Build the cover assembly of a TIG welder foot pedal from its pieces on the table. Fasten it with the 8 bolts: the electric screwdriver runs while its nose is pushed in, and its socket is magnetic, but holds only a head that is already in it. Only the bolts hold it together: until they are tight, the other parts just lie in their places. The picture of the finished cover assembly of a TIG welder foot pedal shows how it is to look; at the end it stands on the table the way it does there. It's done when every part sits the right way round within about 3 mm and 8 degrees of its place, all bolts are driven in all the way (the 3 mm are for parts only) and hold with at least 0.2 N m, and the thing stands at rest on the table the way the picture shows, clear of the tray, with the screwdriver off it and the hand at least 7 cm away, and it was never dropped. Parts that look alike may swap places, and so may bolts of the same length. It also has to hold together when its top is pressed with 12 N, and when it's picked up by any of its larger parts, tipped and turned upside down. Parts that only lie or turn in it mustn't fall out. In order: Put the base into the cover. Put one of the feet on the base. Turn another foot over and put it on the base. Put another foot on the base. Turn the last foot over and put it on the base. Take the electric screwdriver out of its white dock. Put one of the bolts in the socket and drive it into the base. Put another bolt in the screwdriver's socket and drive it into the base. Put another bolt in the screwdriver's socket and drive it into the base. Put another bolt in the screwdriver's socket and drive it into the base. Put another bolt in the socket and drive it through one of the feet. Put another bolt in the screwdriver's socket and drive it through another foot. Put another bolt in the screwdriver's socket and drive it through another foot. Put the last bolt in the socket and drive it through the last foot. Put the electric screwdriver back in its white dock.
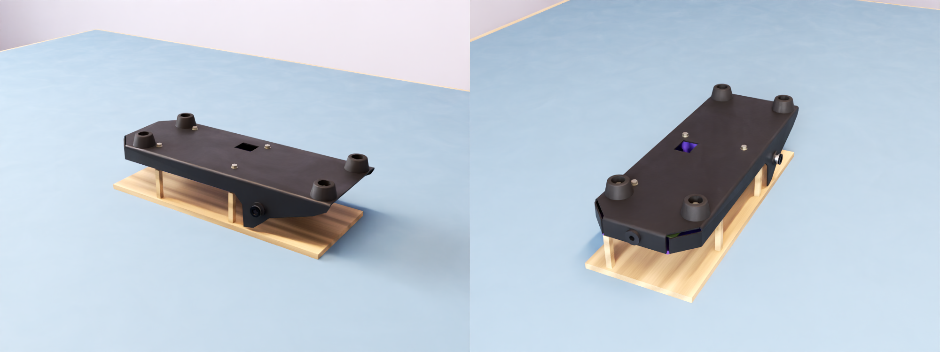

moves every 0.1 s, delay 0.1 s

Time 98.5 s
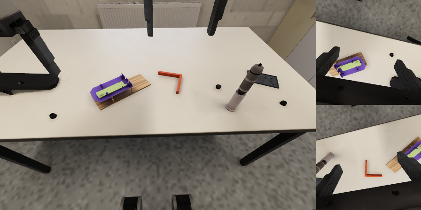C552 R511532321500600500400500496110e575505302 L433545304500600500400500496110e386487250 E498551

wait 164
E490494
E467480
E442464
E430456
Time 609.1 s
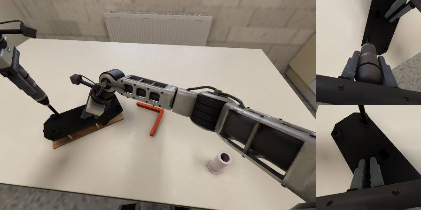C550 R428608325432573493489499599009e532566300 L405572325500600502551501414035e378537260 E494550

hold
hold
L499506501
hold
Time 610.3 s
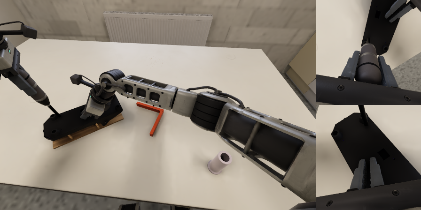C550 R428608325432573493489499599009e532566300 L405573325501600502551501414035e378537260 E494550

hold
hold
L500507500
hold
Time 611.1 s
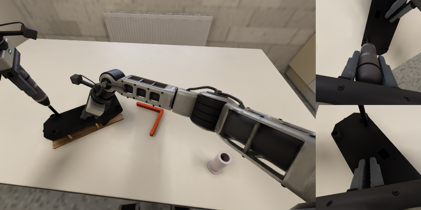C550 R428608325431572493489499599009e532566300 L405573325500600502552501414035e377537260 E494550

L499507501
hold
hold
hold
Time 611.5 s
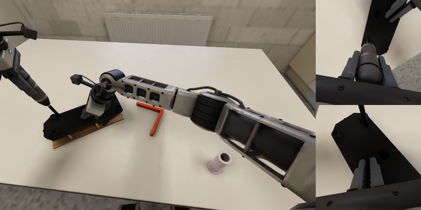C550 R428608325431572493489499599009e532566300 L405573325501600502551501414035e377537260 E494550

hold
hold
L500507500
hold
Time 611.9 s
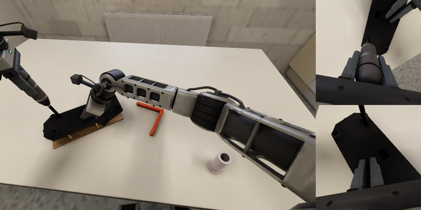C550 R428608325431572493489499599009e532566300 L405573325501600502552501414035e377537260 E494550

hold
hold
hold
hold
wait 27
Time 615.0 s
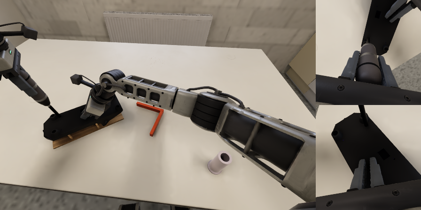C550 R428608325431572493489499599009e532566300 L405573325501600502551501414035e377537260 E494550

hold
hold
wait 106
L500505501
L500502500
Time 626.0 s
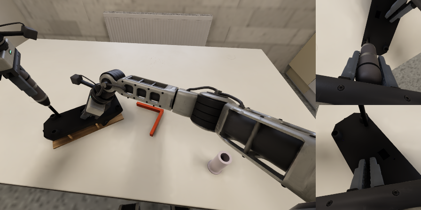C550 R428608325431572493489499599009e532566300 L405573325500600502551501414035e378537260 E494550

L499498500
L499496500
L499493501
L500488501
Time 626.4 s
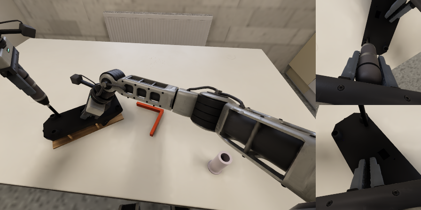C550 R429607325431572493489499599009e532566300 L405570325501600502551501414035e378537260 E494550

R502505500 L500485501500499500500
R505497501 L499485500500495498500e499490500
R512490501500501497500 L500483499500490496500
R520485500499501496500 L505482498500484494500
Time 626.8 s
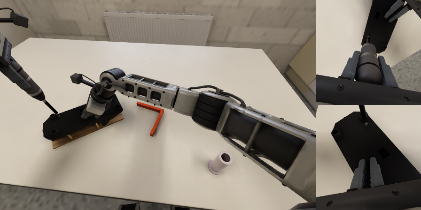C550 R432604325433574494490500600009e534565301 L405563324505600502560499420035e378533260 E494550

R529487499498501494500 L510484498499481492500
R540491499498501493500 L514487498498479492500
R549494499498501493500 L517488498498479492500
R553496498498501494500 L520490498498479492500
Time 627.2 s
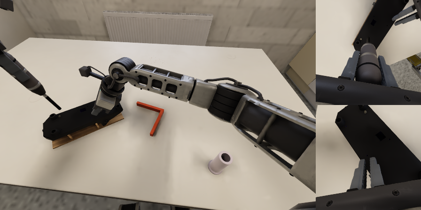C550 R450601325441580493492503600009e548563305 L411558324516599503581489442035e378532260 E494550

R554497498498501494500 L522492498497479491500
R554499497498501494500 L523494498496480491500
R554500497498500495500 L524495498496480491500
R554501497498500495500 L526496497495479491500
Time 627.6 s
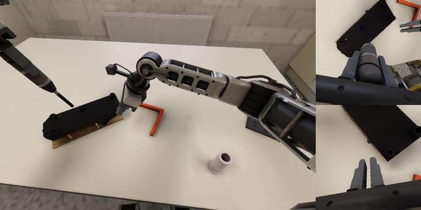C550 R470600324446584492494506600009e567562304 L420556323526596504591476466035e378533261 E494550

R554501498498501494500 L527497497495479491500
R554501498498501494500 L527497498494480491500
R554502497498501495500 L527499498493481491500
R554503497498501495500 L527500498493481491500
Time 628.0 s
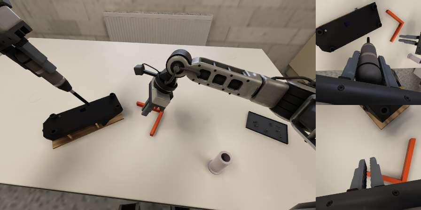C550 R496600323454588491496509600009e585560300 L433556322539592505592461500035e379534262 E494550

R554503497498501495500e538488482 L527501497492480491500
R553502497499501495500 L526502497491481490500
R553503497499501495500 L526505498491481490500
R553504498499501495500 L526507499491481491500
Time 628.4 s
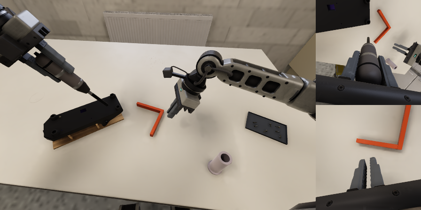C550 R516602322459591490498510599009e601556291 L443558321549587506583452528035e379536262 E494550

R553503498499501495500 L525508499490482491500
R552503498498501495500 L523509499489483490500
R552503498498501495500 L520511499489484491500
R553504498499501495500 L515512499491486492500
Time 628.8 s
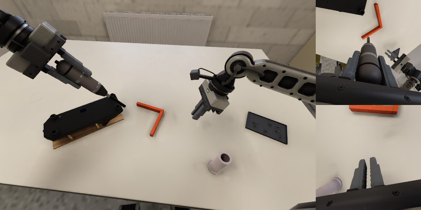C550 R541603321466593489501512599009e613550281 L454563321559580507563449558035e380540262 E494550

R554505497499501494500 L511512499493490494500
R553505497499501494500 L508510500496494496500
R553505497499501495500 L505507501
R554505497499501495500 L502503500
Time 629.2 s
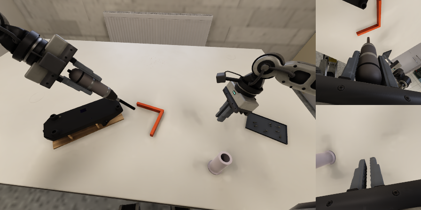C550 R561605319472595488503513599009e621544270 L457567321562578508556449565035e380542261 E494550

R554505497499501495500 L501500500500500500500
R553506497499501494500 L500499500
R553506498499502494500
R554507498500502494500
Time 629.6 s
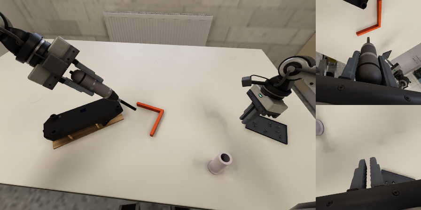C550 R587608318480597487507514599009e625539261 L457567321562578507556449565035e380542262 E494550

R554508498500501494500
R553509497499501494500
R552509497499502494500
R551511497500502493500
